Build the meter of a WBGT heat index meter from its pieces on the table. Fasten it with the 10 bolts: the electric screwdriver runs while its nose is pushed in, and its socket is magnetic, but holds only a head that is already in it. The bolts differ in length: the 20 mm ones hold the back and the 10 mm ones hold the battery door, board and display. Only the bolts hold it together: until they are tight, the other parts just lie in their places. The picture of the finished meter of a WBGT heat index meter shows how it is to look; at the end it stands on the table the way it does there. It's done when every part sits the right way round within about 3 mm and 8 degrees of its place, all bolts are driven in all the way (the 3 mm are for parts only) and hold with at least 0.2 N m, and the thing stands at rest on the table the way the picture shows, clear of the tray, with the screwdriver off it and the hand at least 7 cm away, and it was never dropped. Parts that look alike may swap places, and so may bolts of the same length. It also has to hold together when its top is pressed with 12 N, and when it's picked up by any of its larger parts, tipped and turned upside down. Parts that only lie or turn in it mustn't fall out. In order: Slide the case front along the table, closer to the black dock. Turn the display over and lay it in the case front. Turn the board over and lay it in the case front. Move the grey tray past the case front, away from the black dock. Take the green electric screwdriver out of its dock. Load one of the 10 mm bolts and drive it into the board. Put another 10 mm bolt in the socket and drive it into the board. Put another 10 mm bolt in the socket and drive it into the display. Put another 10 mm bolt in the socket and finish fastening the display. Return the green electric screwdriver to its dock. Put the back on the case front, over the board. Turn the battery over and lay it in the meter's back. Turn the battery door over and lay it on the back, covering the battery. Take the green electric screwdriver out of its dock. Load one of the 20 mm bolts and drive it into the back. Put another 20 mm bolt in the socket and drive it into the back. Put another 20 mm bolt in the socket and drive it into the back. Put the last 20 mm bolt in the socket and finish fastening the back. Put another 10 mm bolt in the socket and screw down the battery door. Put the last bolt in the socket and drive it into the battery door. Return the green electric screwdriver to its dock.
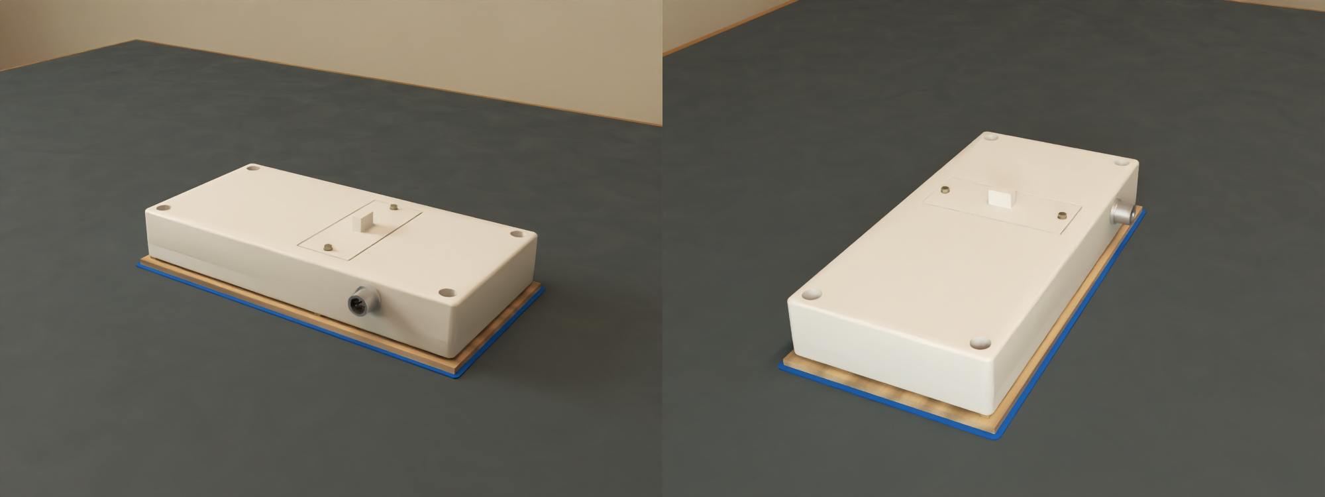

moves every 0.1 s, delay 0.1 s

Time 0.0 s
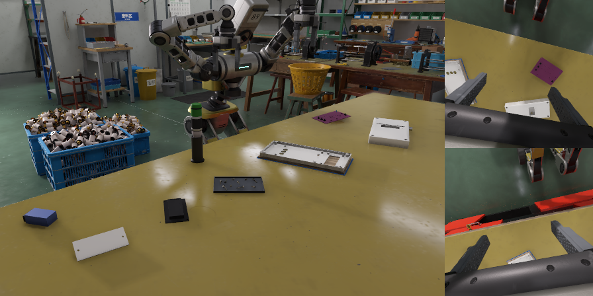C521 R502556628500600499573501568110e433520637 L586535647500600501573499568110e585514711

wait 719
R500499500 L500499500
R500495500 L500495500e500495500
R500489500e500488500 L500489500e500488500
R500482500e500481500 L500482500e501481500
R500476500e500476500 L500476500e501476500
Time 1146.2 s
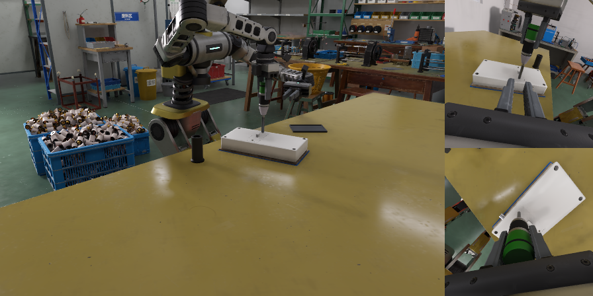C521 R537574577502600500546499411037e476500540 L563582609445517418417499555018e565572721

hold
R500504500
hold
R500504500
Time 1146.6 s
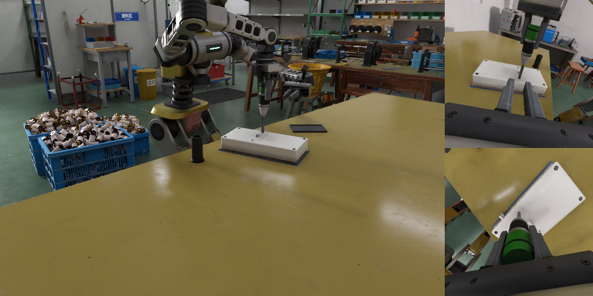C521 R537574577502600500546499411037e476501540 L563582609445517418417499555018e565572721

hold
R500504500
hold
R500504500
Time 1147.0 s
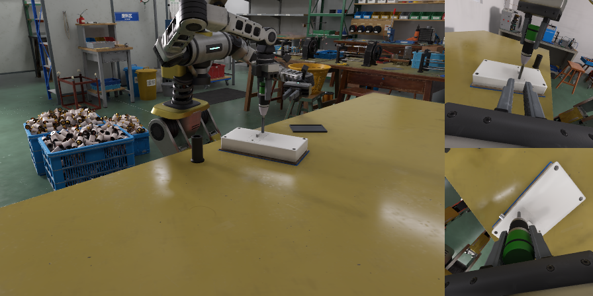C521 R537574577502600500546499411037e476501540 L563582609445517418417499555018e565572721

hold
R500504500
hold
R500504500
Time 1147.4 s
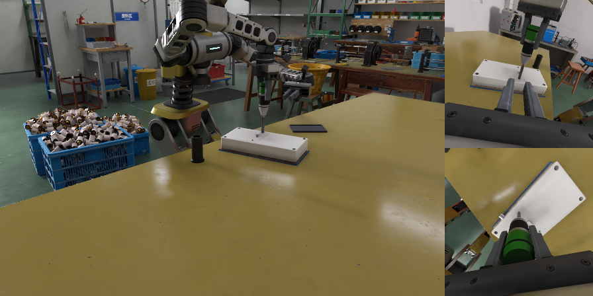C521 R537575577502600500546499411037e476501540 L563582609445517418417499555018e565572721

hold
R500504500
hold
R500504500
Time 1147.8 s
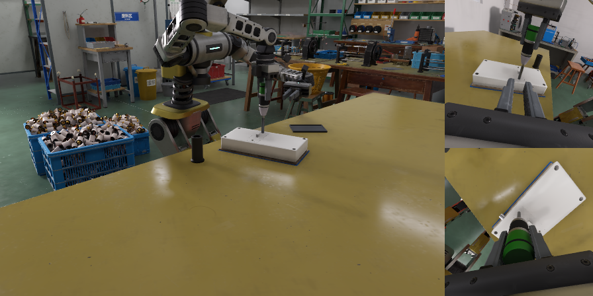C521 R537575577502600500546499411037e476501540 L563582609445517418417499555018e565572721

hold
R500504500
hold
R500504500
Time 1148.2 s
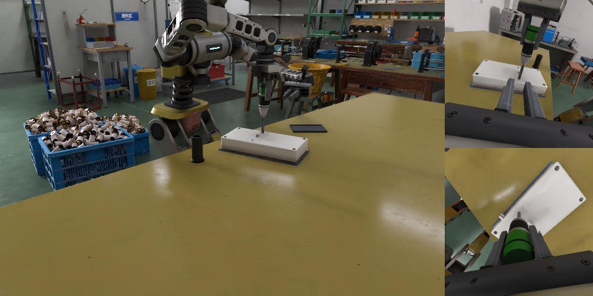C521 R537575577502600500546499411037e476501540 L563582609445517418417499555018e565572721

hold
R500505500
hold
hold
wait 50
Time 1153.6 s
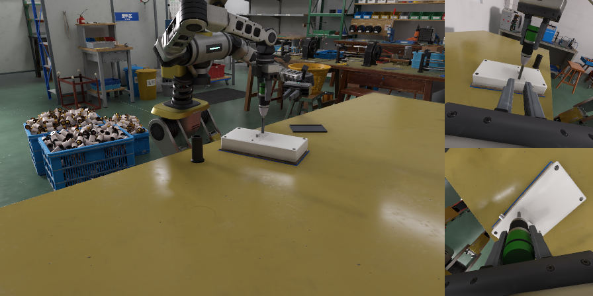C521 R537575577502600500546499411037e476501540 L563582609445517418417499555018e565572721

hold
hold
hold
hold
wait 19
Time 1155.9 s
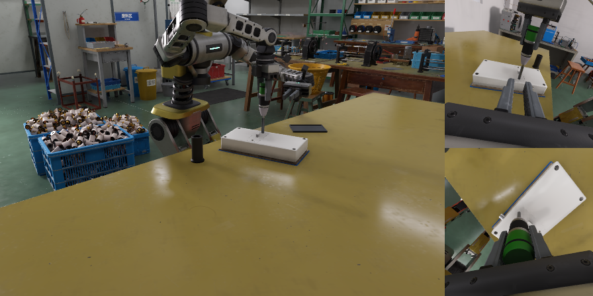C521 R537575577502600500546499411037e476501540 L563582609445517418417499555018e565572721

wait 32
R500503500
R500499500
R500494500
R500490500
R500485500
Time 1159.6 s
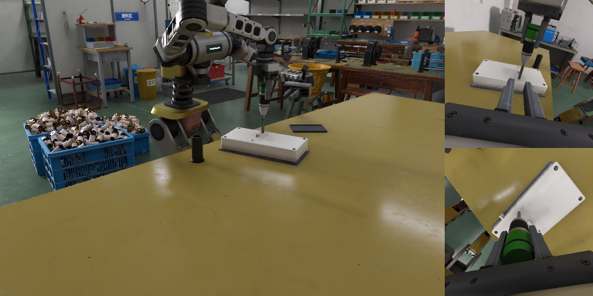C521 R537574576502600500546500411037e476501540 L563582609445517418417499555018e565572721

R500478500
R493479496500501500500e488490500
R478483487500503500500
R465487480500505500500
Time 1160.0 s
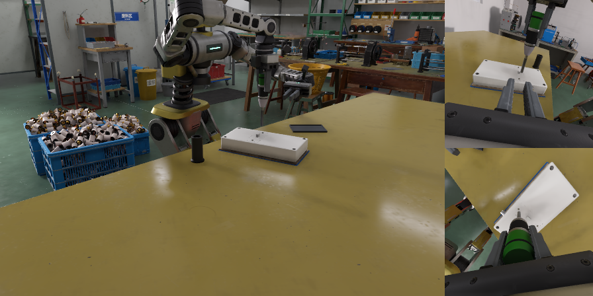C521 R534566575501600500545500411037e473498540 L564582609446517418417499555018e565572721

R460490476500505500500
R460491476500504500500
R459492475500504500500e451510490
R458492475500505501500
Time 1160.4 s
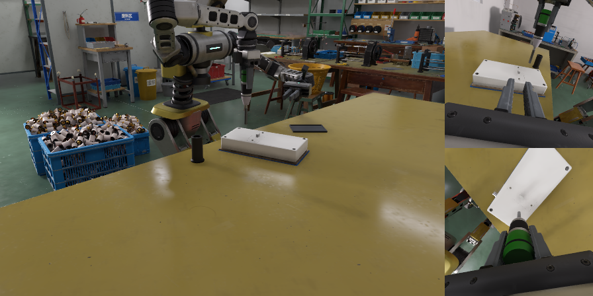C521 R517562565502600500539500408037e454500534 L563582609445517418417499555018e565572721

R458492476500505501500
R458493476500505500500
R459492475500505500500
R458492475500504501500
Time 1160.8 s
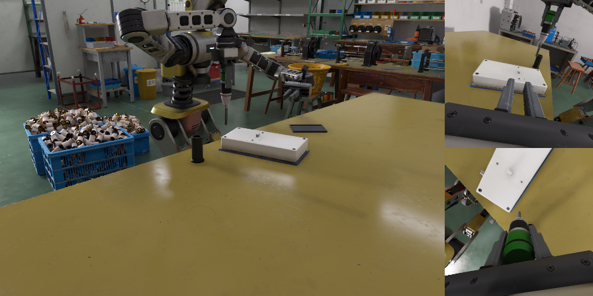C521 R499559554503600501531500405037e432508531 L563582609445517418417499555018e565571721

R458493476499504501500
R460494477499505500500
R463496479500505500500
R470500482500504501500
